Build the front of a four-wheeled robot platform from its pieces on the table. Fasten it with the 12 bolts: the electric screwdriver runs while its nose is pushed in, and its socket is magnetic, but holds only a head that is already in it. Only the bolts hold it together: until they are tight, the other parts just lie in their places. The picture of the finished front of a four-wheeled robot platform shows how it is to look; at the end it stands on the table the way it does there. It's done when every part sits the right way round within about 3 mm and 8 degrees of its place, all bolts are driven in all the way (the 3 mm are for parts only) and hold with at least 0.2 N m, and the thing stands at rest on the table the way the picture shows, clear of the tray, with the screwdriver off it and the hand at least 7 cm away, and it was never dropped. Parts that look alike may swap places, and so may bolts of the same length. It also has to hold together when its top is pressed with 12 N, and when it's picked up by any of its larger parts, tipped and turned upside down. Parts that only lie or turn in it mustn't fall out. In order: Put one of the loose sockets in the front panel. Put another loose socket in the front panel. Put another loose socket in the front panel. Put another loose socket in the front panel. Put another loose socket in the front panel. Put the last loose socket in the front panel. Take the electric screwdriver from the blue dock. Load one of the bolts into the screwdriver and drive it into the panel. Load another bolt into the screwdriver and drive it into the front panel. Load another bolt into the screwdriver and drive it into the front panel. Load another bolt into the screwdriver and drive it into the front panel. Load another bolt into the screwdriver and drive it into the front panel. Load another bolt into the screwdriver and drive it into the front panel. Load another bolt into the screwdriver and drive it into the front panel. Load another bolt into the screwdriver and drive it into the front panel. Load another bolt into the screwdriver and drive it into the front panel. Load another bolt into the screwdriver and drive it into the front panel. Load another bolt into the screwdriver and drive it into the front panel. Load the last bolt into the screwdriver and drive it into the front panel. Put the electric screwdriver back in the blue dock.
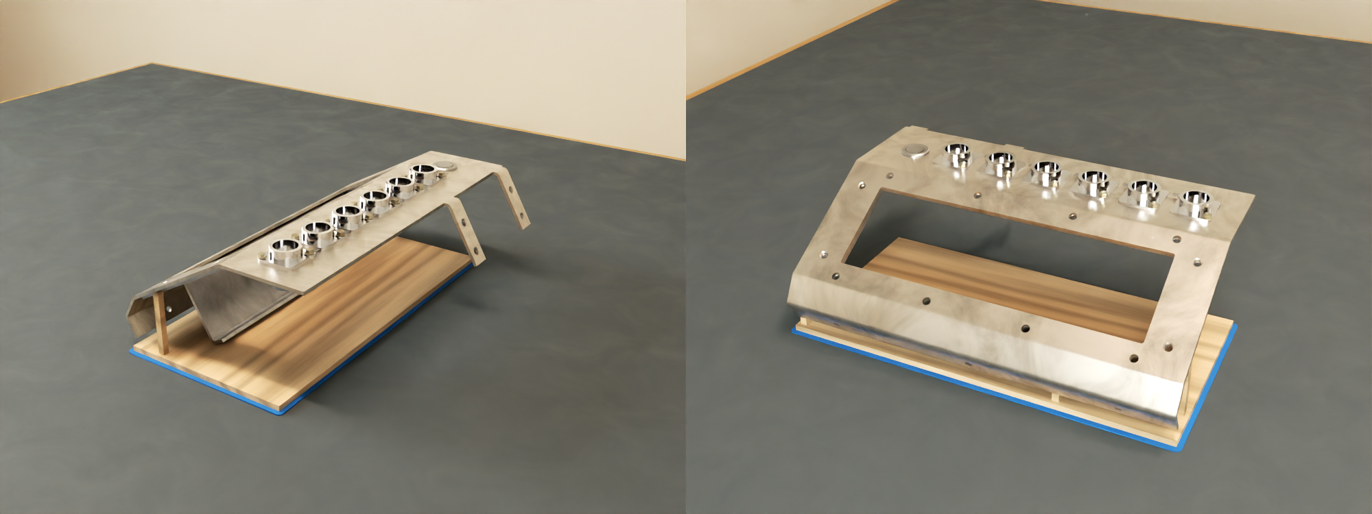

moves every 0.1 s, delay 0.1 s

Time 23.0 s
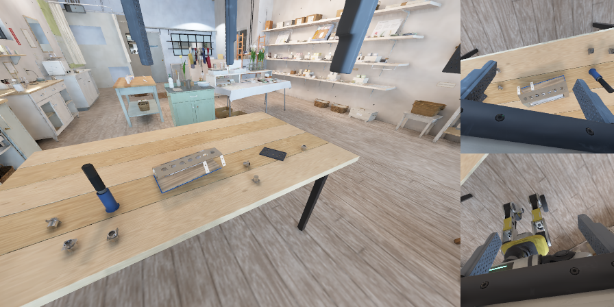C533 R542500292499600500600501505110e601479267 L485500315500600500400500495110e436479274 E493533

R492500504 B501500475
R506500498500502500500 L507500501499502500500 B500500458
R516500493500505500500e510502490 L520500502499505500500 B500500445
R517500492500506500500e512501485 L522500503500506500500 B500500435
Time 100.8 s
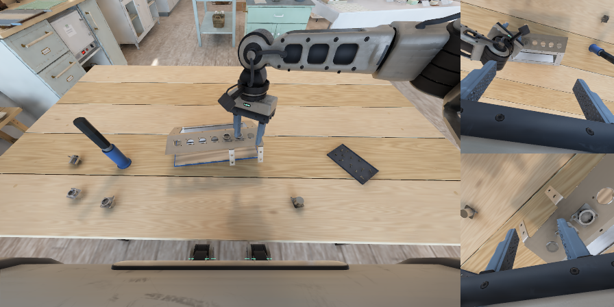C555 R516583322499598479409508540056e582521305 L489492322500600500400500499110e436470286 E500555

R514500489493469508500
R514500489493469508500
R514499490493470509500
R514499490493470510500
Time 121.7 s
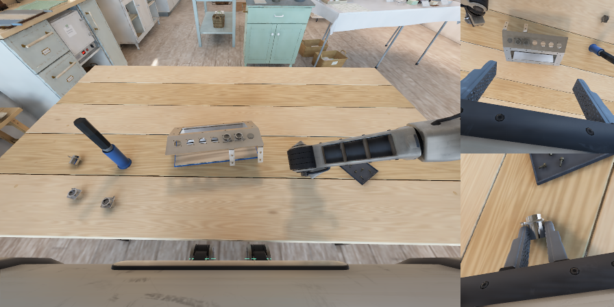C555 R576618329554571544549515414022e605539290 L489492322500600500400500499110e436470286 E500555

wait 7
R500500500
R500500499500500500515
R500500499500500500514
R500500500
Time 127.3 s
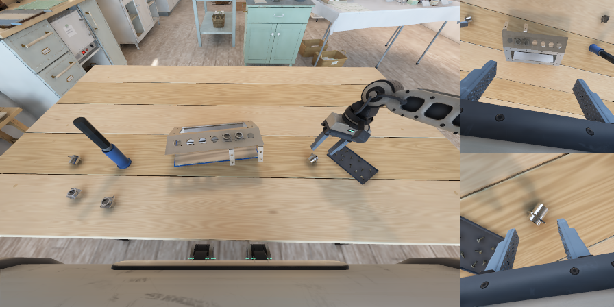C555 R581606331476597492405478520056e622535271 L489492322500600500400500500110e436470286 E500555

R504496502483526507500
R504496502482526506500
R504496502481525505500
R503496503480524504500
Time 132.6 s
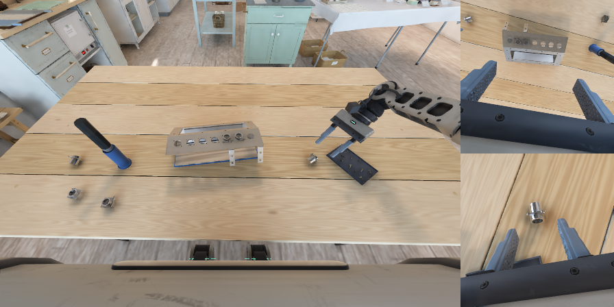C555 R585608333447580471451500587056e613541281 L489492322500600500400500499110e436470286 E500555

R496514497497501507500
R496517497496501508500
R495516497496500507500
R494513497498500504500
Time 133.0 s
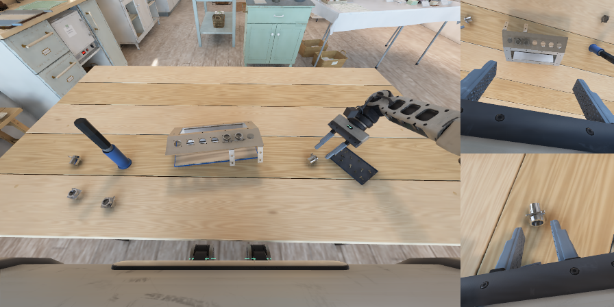C555 R584614332439572467453500588038e608547285 L489492322500600500400500499110e436470286 E500555

R494510497
R494508497500500500500
R495505497
R497503499
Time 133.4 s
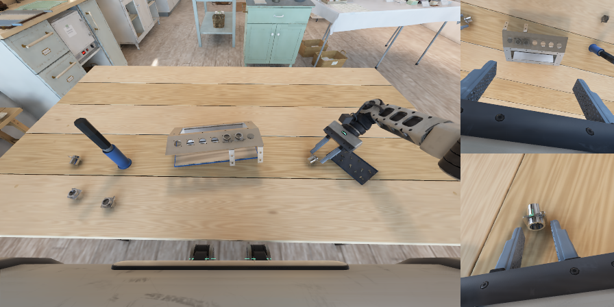C555 R581618331438570466452500588038e607549285 L489492322500600500400500499110e436470286 E500555

hold
hold
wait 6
R500500500500500500462
hold
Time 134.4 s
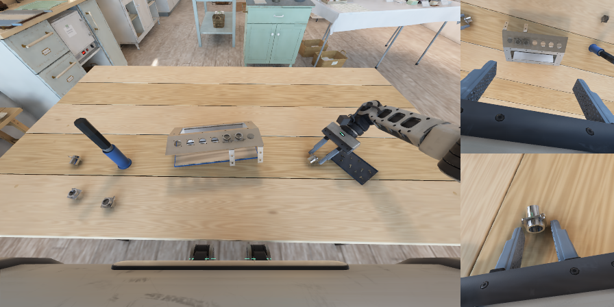C555 R580619331438571466452500588038e607549284 L489492322500600500400500499110e436470286 E500555

R500500500
hold
R500497499
R500489499
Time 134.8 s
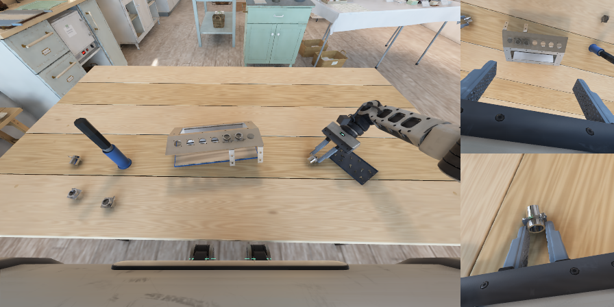C555 R580619331438571467453500588024e607549284 L489492322500600500400500499110e436470286 E500555

R500482500
R500480501
R500484501
R499492501
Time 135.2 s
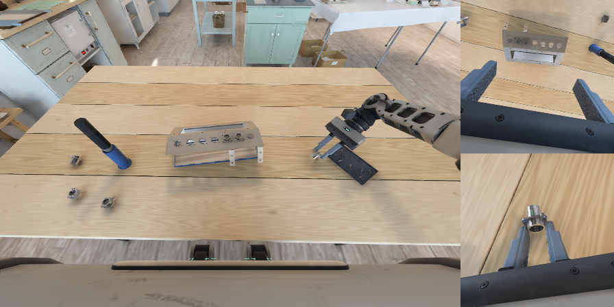C555 R580611331438571467452500588024e611545282 L489492322500600500400500499110e436470286 E500555

hold
hold
hold
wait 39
R500494500
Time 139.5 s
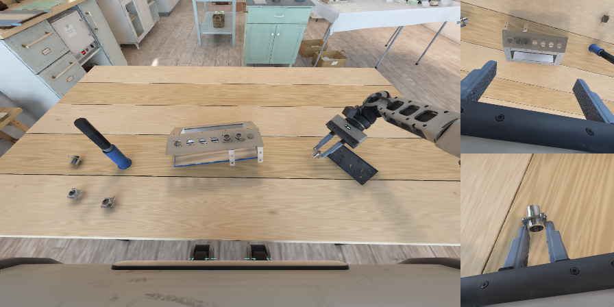C555 R580611331438571467452500588024e611545282 L489492322500600500400500499110e436470286 E500555

R499485500
R496477500503497502500
R489473500508493504500
R483469500513488506500
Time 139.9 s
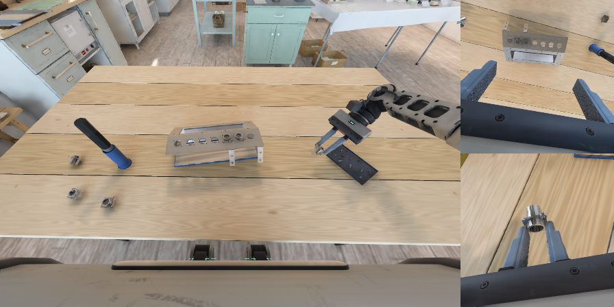C555 R579604331438571467450496586024e613543281 L489492322500600500400500499110e436470286 E500555

R479465499518484507500
R477464500521482507500
R477465500521481508500
R476470501521480508500e505489497
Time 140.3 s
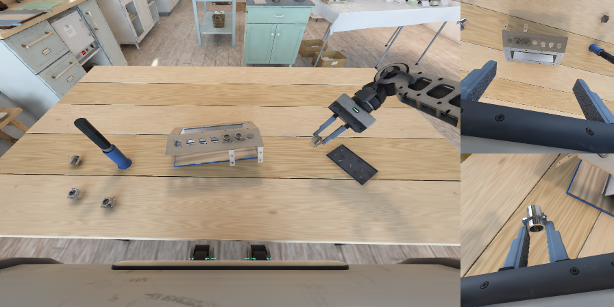C555 R570589331438573472433469567024e618538277 L489492322500600500400500499110e436470286 E500555

R476475501522480507500
R476480500522480506500
R475484501522479506500
R472489501522479506500
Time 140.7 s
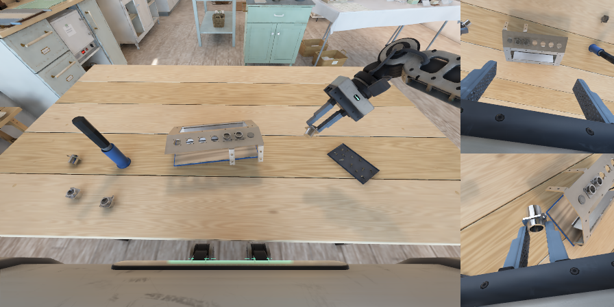C555 R560578331439576477422446531024e619533276 L489491322500600500400500499110e436470286 E500555

R470492502522479506500
R469495501522479505500
R468498501522479504500
R466500501522479504500
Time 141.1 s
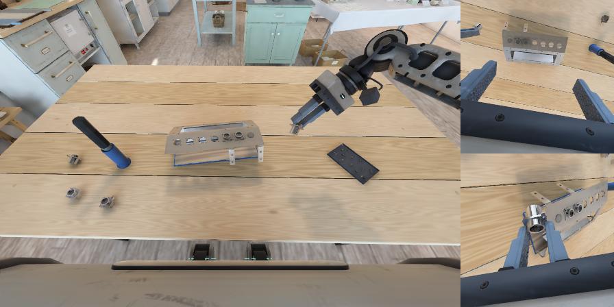C555 R545575332439578484425437480024e617534279 L489491322500600500400500500110e436470286 E500555

R466500501522479503500
R467499500522479503500
R467499499521478502500
R467499499521478502500
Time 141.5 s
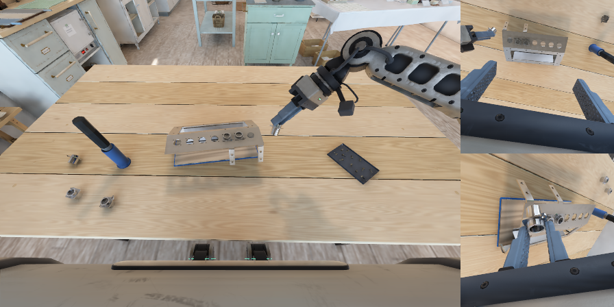C555 R530575332440580490441448439024e612536284 L489491322500600500400500499110e436470286 E500555

R466499501522478501500
R465500502522478501500
R464500502521478501500
R463500501521478500500
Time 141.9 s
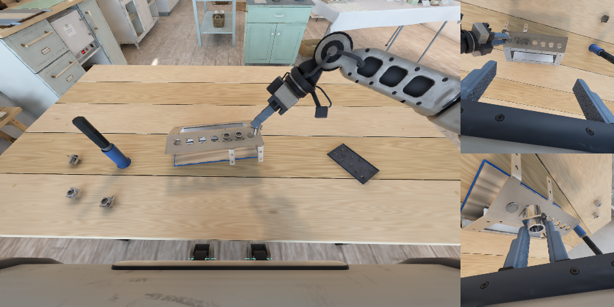C555 R517575332441581496464469412024e607538289 L489491322500600500400500499110e436470286 E500555

R461501500521478499500
R460503499521479499500
R459506500519480499500e473500516
R462508500516482499500
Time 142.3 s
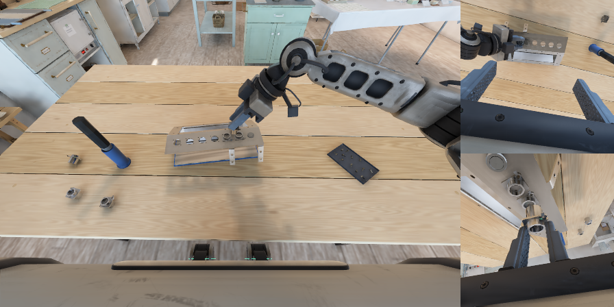C555 R498577332443582503498502400024e594540298 L489491322500600500400500500110e436470286 E500555

R467509500514486499500
R477512499509491499500
R488514500504496499500
R496513500501499500500
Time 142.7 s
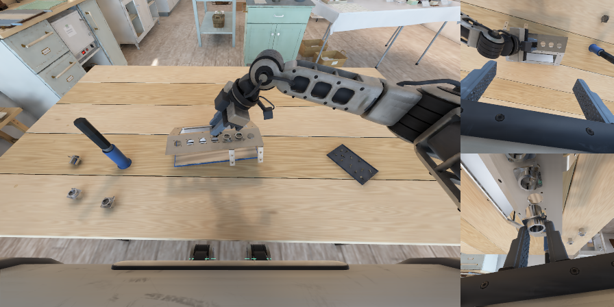C555 R487583332443582505513516402024e585542302 L489492322500600500400500499110e436470286 E500555

R499507500
hold
hold
hold
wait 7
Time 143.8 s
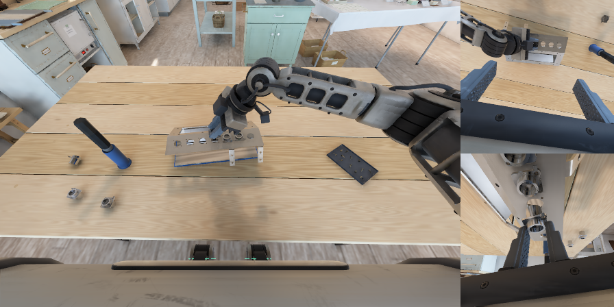C555 R487584332443582506513516402024e585543301 L489492322500600500400500499110e436470286 E500555

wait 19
R500502500
R500505500
R500506500
R500505500
R500503499
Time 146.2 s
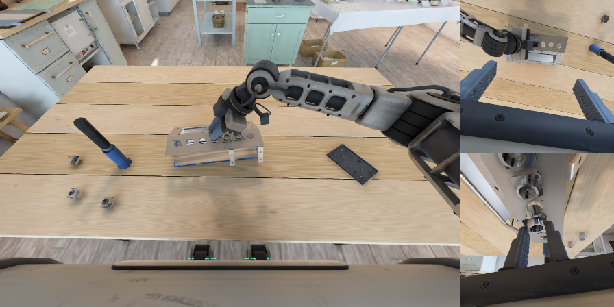C555 R487586332443582506513516402024e585544301 L489492322500600500400500499110e436470286 E500555

R501502499
R501501498
R501501498499500500500
R501501499498500499500
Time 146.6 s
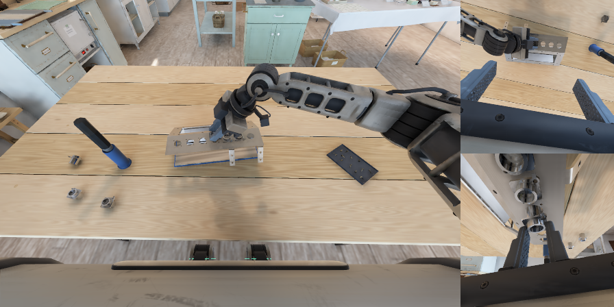C555 R487587331443582506513516402024e585544301 L489492322500600500400500499110e436470286 E500555

R501502500496500499500
R501503501493500499500
R500504502492500499500
R500504502492500498500
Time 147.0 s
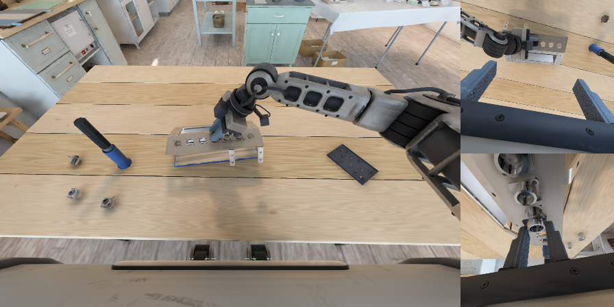C555 R487588332443582501513511401024e584545301 L489492322500600500400500499110e436470286 E500555

R500503501494500499500
R500504501495500499500
R500505501496500499500
R500505501
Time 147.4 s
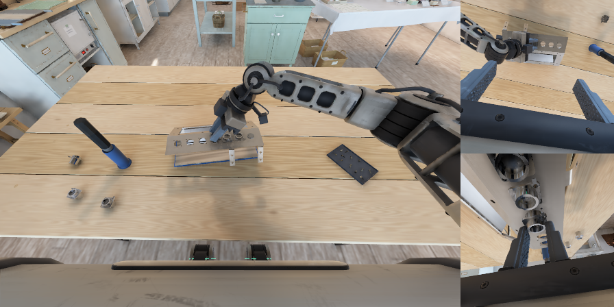C555 R487590333445583493513501401024e581545302 L489492322500600500400500499110e436470286 E500555

R501505500
R501504500
R500503500
hold
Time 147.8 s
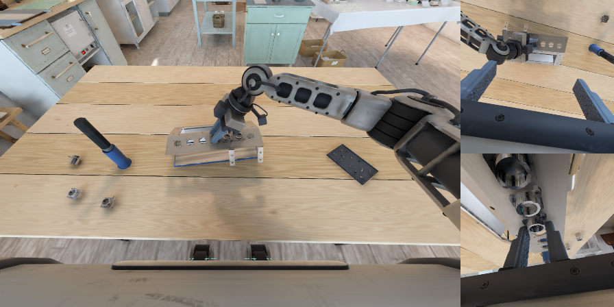C555 R487592333445583492513499401024e581546302 L489492322500600500400500499110e436470286 E500555

hold
hold
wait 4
R501500501500500500514
R501500501500500500504
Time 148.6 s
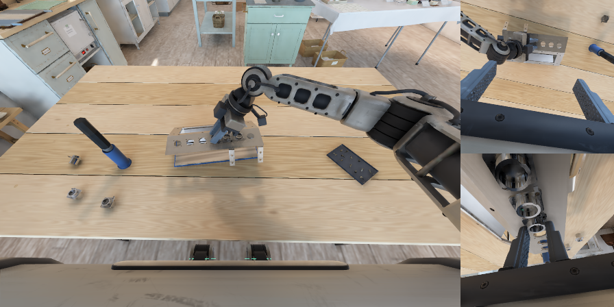C555 R487592333446583492513499401032e580546302 L489492322500600500400500499110e436470286 E500555

hold
hold
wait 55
R500498500 L500501500500500500460
R501490499 L497503499500499500460
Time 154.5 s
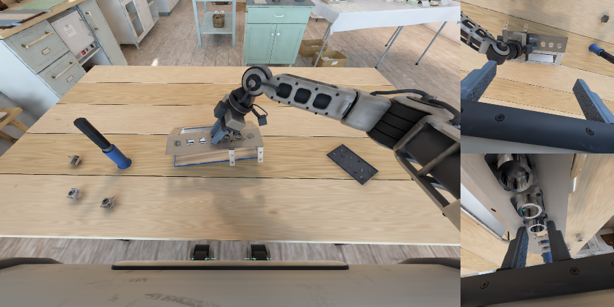C555 R487592333446583492513499401028e580546302 L489492322500600500400500499110e436470286 E500555

R505483499 L492507498500497500460e489499495
R519483496500500497500 L487511496500494500486e483497491
R535487494501500493500 L483515495500492500500e478496488
R547489491501499491500 L478522494500489500500e471497486
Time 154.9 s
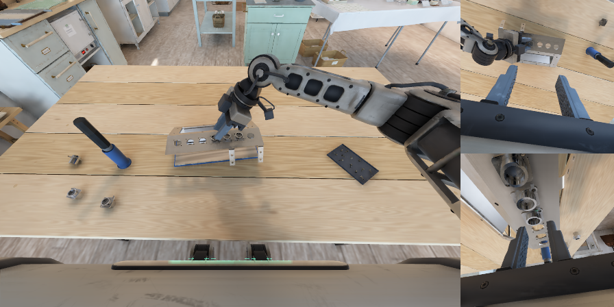C555 R493586332448585492513499401028e584543302 L485495321500600500400500493056e431470284 E500555

R552491490501499489500 L472527492500485500500
R555492490502500487500 L466531491500481500500
R556493490502500486500 L463533491500478500500
R555493489501500486500 L463534492500476500500e462511483
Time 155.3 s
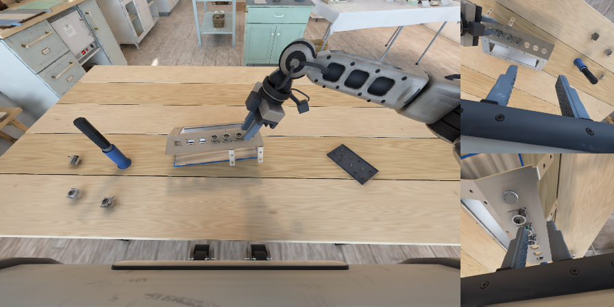C555 R515582328463593495513500401028e597537297 L472508317500600500405500469056e417471279 E500555

R555493490501500485500 L463534492500475500500
R555492491502499484500 L463535492500474500500
R555491491502499484500 L463536492500473500500
R556492490502500485500 L464536492500472500500
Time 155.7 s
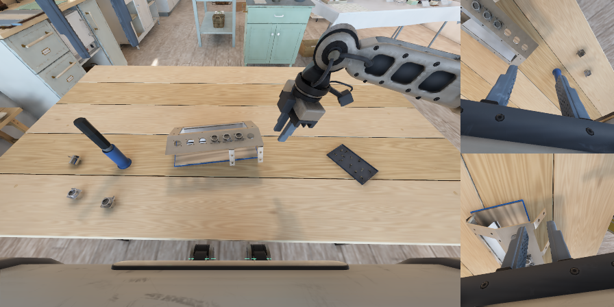C555 R539578324484599498514500401028e608530289 L456523314500600500423500436056e401477271 E500555

R556493490502500485500e522487476 L465536492500471500500
R556493490502500485500 L464535491500470500500
R554491490501500486500 L464535491500470500500e472532481
R551491491501500488500 L464536491500470500500
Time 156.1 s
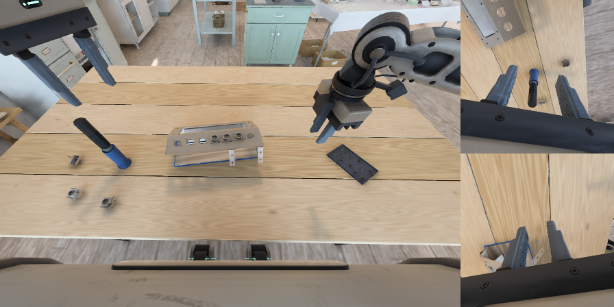C555 R563575319505600501513501401028e618525279 L440539310500600500457500409056e388487263 E500555

R548491492501500490500 L464537491500470501500
R540492493501499492500 L464535491500470501500e479540478
R530494494501500494500 L464535490500470500500
R519496497500500496500e505496489 L463535491500470500500
